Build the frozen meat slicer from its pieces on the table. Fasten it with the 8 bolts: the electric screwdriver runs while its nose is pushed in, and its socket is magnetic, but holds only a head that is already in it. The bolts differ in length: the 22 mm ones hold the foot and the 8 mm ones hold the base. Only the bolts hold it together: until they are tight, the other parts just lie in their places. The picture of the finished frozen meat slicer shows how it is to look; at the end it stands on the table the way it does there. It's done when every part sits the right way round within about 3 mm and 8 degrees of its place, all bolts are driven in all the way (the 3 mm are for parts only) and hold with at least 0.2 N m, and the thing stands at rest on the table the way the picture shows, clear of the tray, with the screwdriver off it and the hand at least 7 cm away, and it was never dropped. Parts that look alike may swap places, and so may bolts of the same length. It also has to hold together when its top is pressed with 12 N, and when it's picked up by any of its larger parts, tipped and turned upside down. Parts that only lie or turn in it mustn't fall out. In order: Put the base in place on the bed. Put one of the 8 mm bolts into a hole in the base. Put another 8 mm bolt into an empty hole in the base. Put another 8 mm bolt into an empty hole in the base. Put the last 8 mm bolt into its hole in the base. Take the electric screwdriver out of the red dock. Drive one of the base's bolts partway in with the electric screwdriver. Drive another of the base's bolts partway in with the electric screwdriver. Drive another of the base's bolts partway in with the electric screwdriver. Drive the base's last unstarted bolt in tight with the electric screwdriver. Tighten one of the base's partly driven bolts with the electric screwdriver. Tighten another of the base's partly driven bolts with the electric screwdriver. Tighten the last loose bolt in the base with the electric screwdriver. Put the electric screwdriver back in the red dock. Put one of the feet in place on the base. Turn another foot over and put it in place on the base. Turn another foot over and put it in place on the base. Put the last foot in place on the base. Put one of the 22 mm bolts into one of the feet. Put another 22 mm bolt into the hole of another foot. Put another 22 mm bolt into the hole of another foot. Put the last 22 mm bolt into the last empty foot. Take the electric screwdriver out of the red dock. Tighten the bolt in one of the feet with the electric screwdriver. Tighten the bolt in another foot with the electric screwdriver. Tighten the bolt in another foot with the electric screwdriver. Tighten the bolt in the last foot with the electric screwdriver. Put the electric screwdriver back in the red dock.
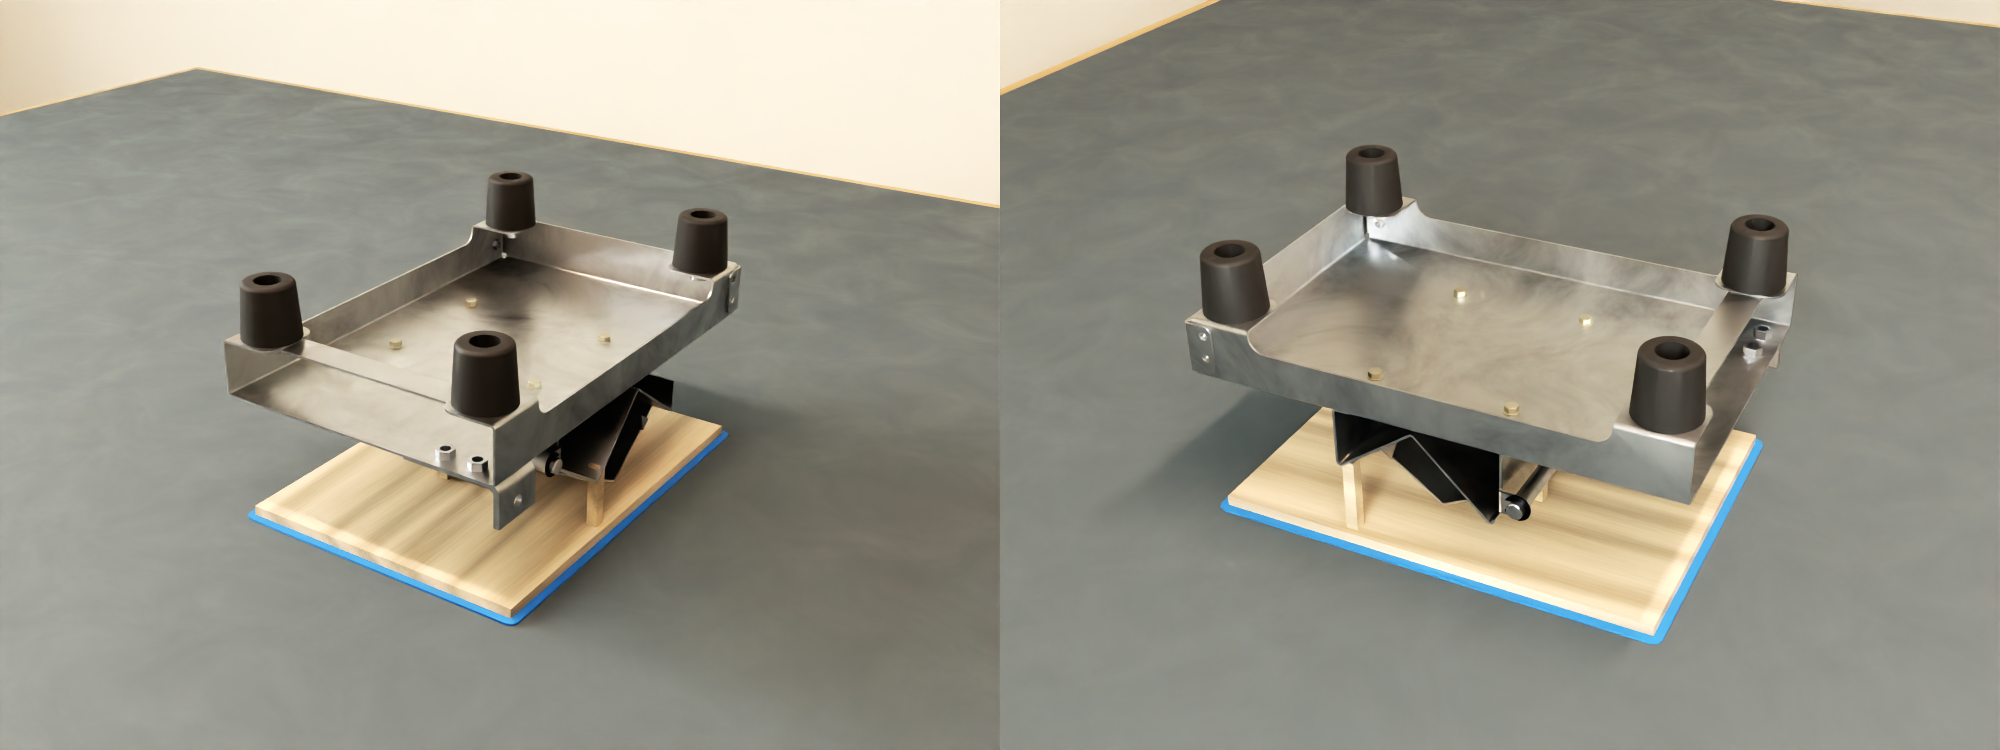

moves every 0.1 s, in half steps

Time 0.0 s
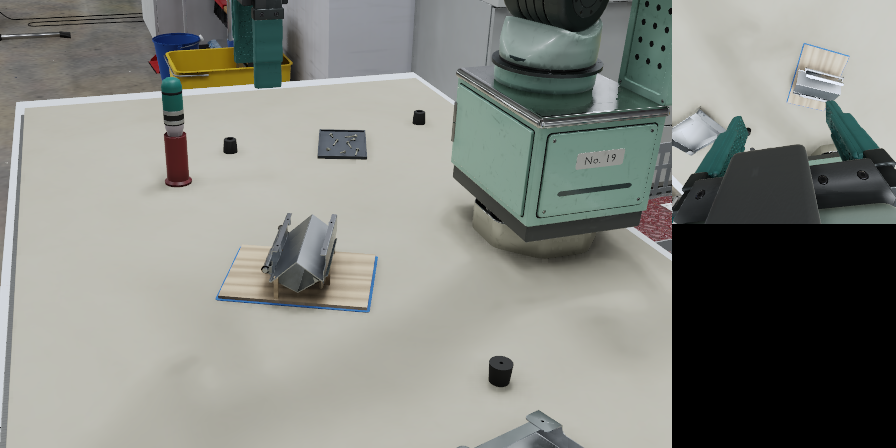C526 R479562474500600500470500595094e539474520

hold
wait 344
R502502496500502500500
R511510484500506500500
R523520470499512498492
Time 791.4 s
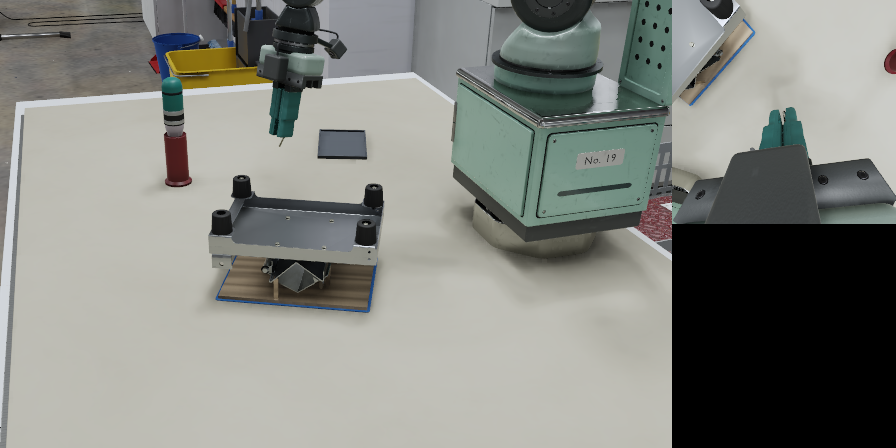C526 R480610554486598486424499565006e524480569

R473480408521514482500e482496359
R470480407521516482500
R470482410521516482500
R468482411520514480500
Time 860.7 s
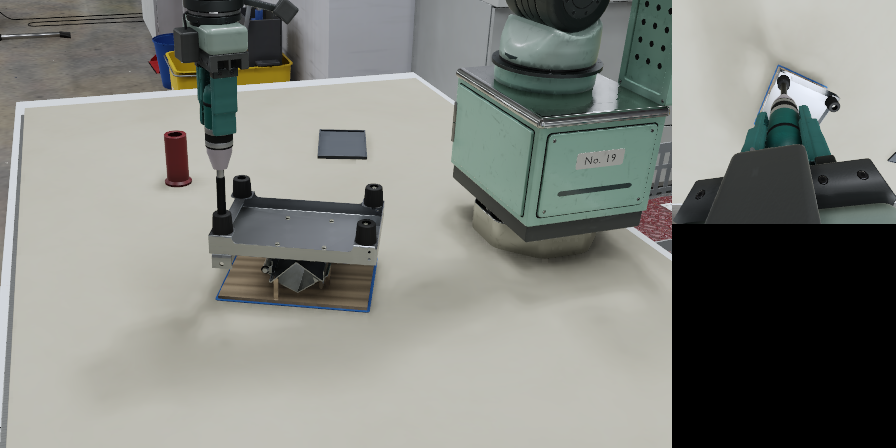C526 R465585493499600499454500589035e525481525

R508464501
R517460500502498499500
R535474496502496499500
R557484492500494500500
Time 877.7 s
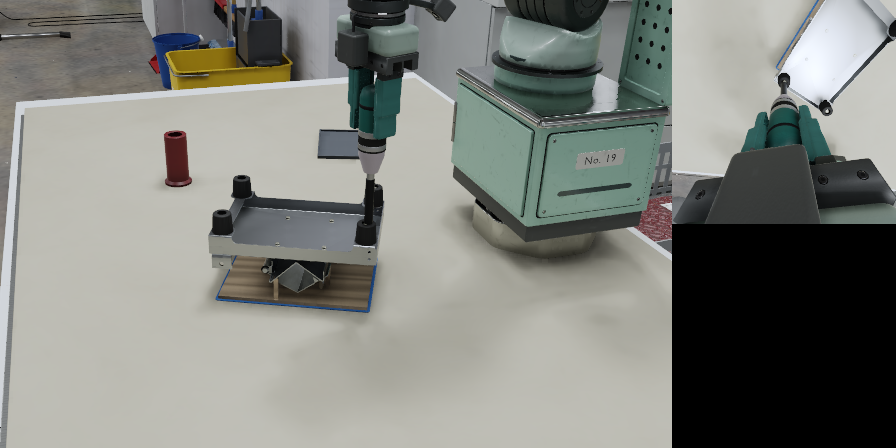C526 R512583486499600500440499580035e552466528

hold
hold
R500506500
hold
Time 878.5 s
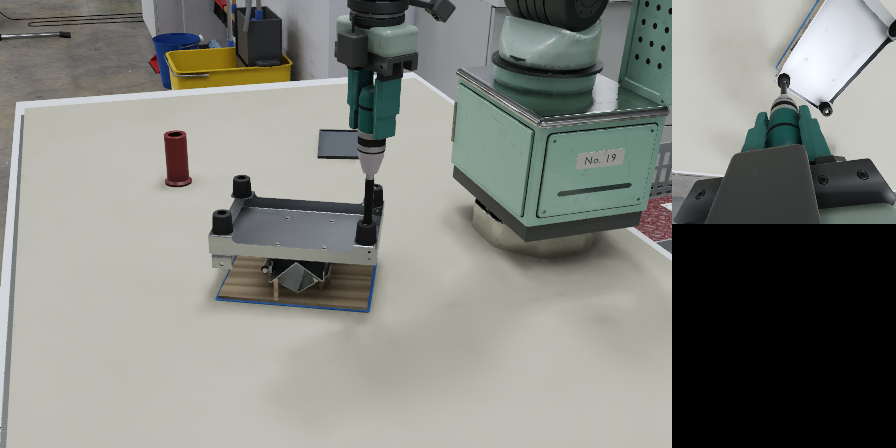C526 R512583487499600500440499580035e552466528

hold
hold
hold
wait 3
R501506502
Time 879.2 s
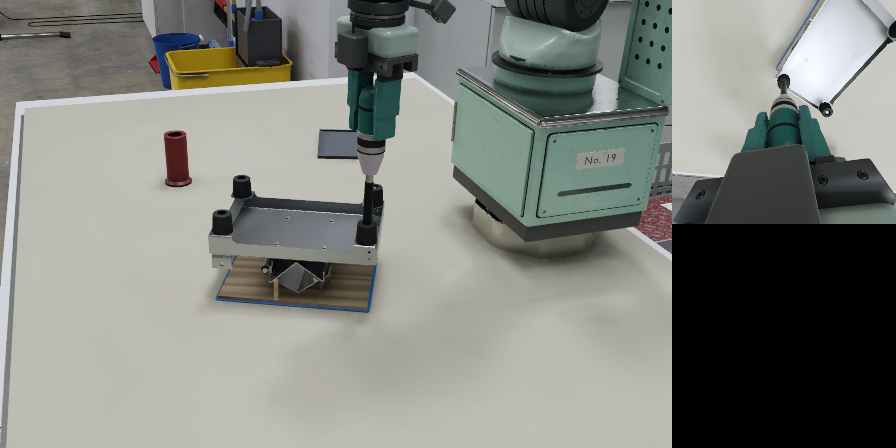C526 R512583486499600500440499580035e552466528

hold
R503506500
R503506500
hold
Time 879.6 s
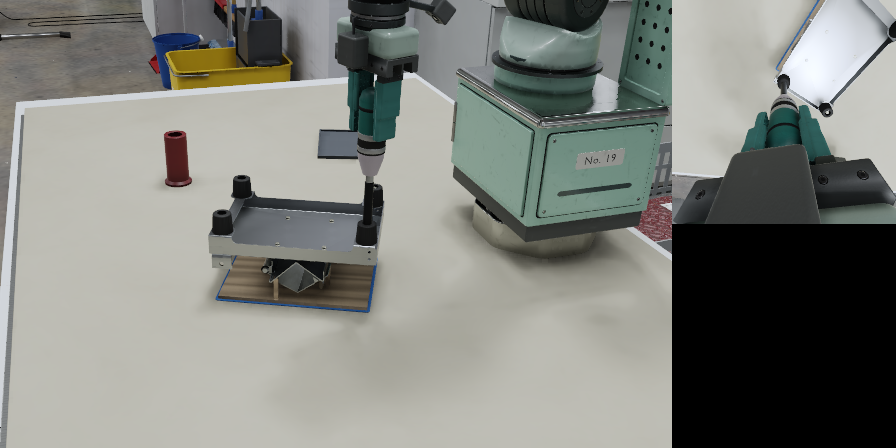C526 R512584486499600500440499580035e552466527

R501508502
hold
hold
hold
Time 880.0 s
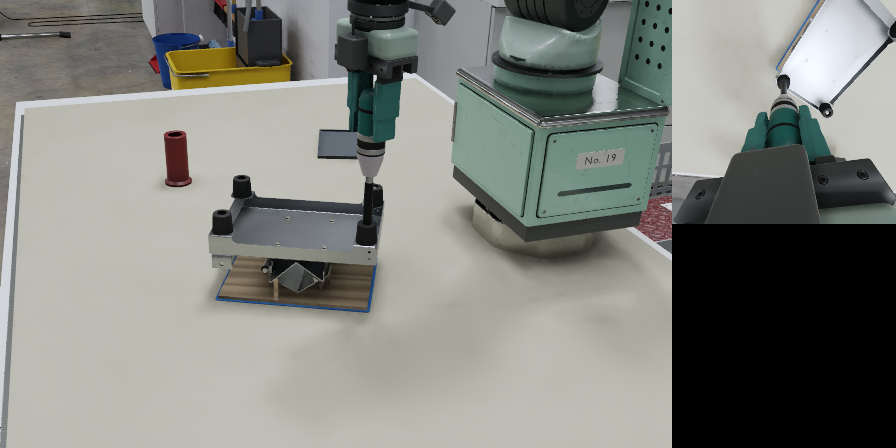C526 R512584486499600500440499580035e551466527

hold
hold
R501508502
hold
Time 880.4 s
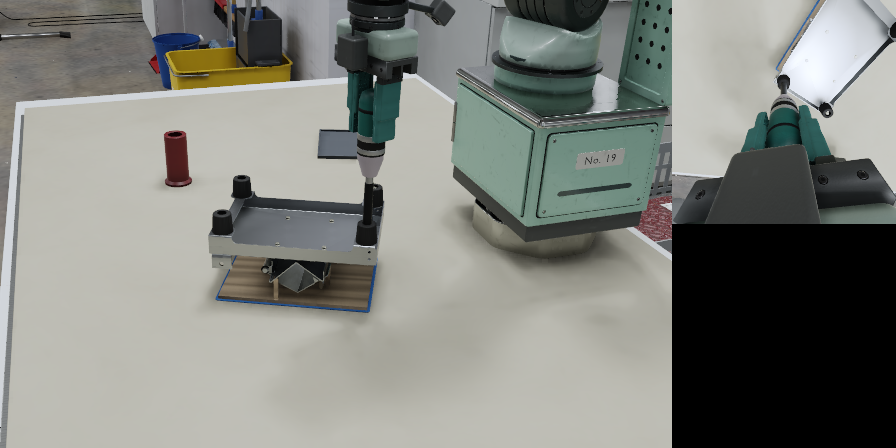C526 R512584486499600500440500580035e551466527

hold
hold
hold
hold
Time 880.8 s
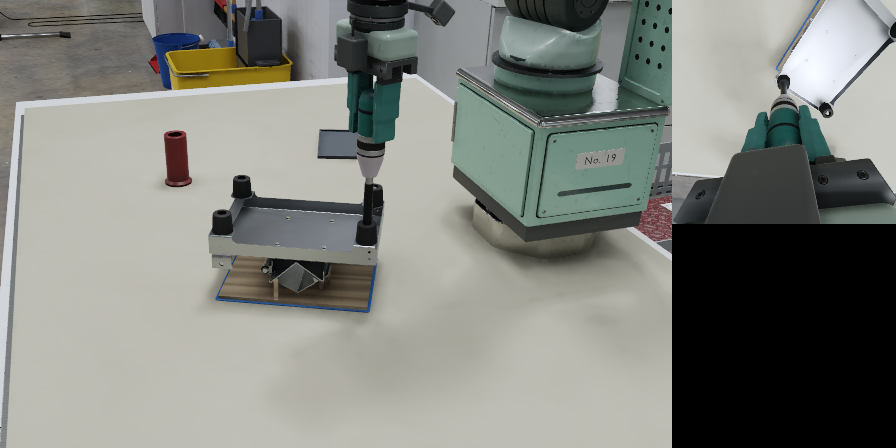C526 R512584486499600500440500580035e551466527

R503508500
hold
hold
hold
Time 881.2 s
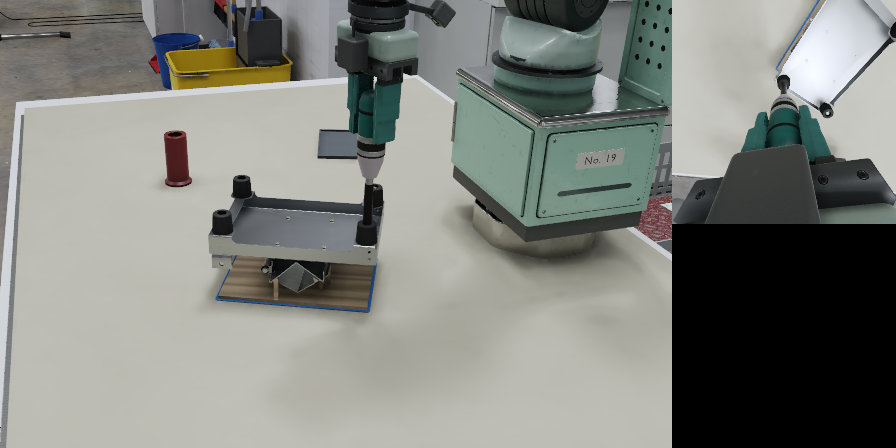C526 R512584486499600500440499580035e551466527

hold
R501508502
hold
hold
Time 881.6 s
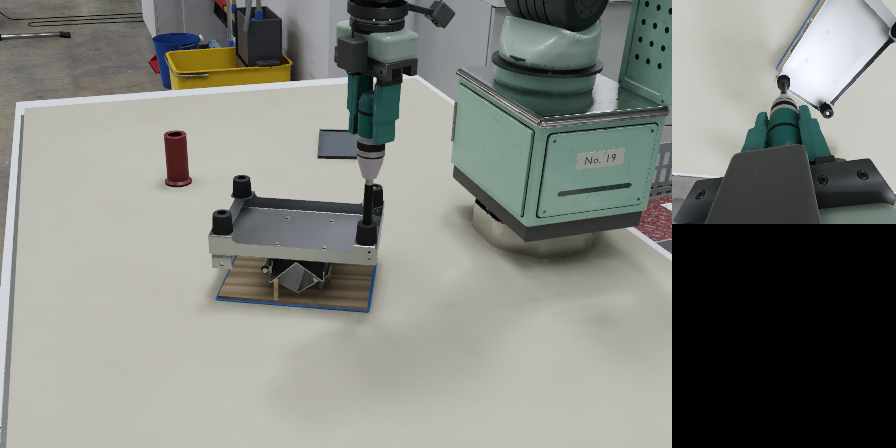C526 R512585486499600500440499580035e551466527

hold
hold
hold
R503508500
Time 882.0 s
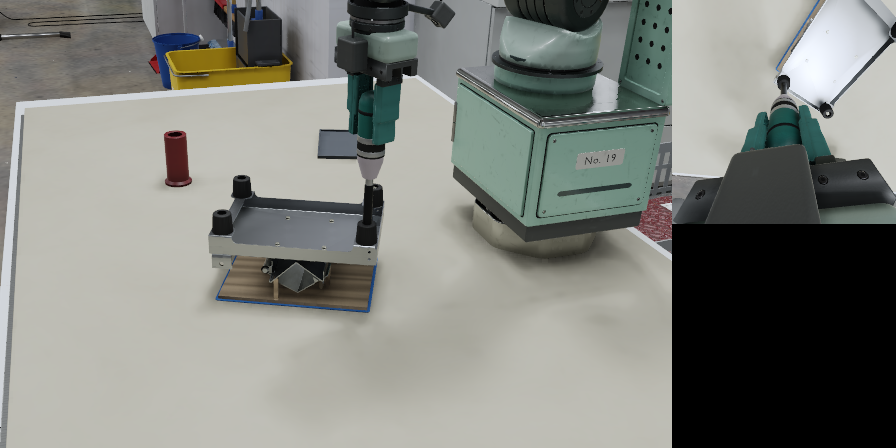C526 R512585486499600500440499580035e551466527

hold
hold
R501506502
hold
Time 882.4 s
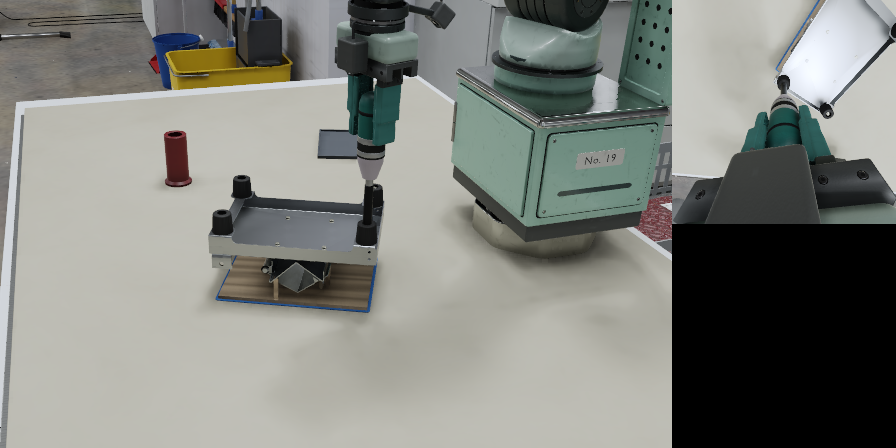C526 R512585486499600500440499580035e551466527

R501508502
hold
hold
hold
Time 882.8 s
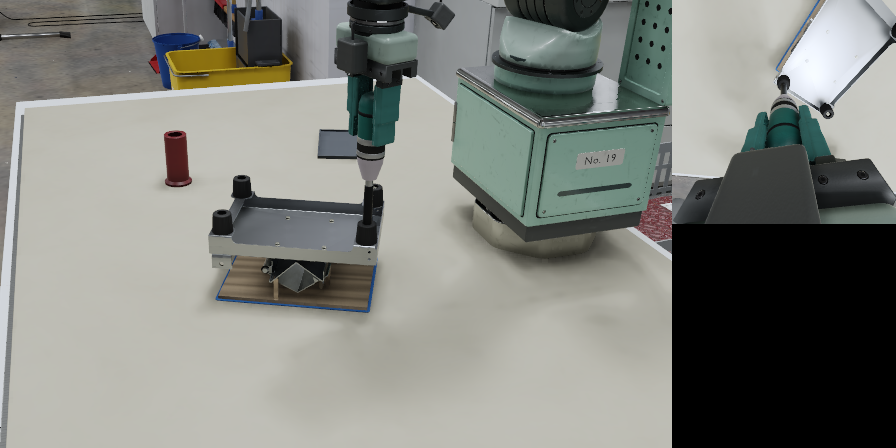C526 R512585486499600500440499580035e551467527

hold
hold
hold
R503508500
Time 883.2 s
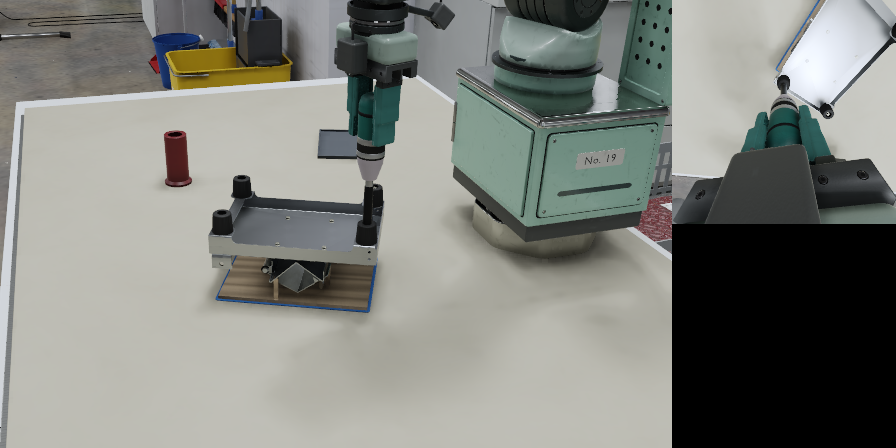C526 R512585486499600500440499580035e551467527

hold
hold
hold
hold
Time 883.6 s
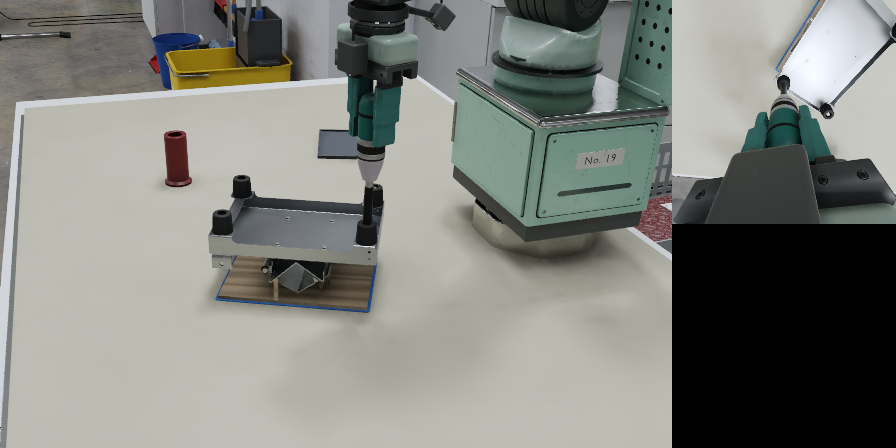C526 R512585486499600500440499580035e550467526

hold
hold
hold
hold
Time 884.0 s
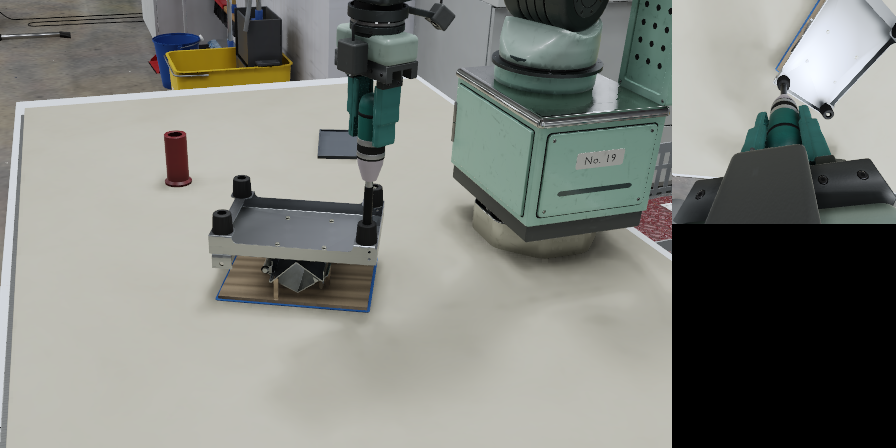C526 R512585486499600500440499580035e550467526

hold
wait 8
R501504502
R501486502
R502466503
